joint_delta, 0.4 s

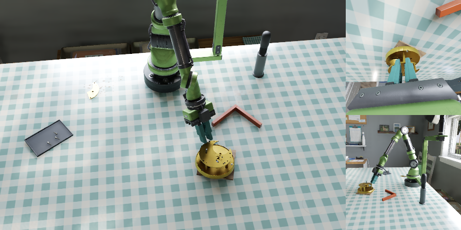R joints 15 15 28 134 19 5 -37, 380 106 834, 43 23 -87, -45 89 1, 14. Camera 1229 -98 1974, -64 7 -76, 11 99 0

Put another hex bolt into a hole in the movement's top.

R540457535511506539481500
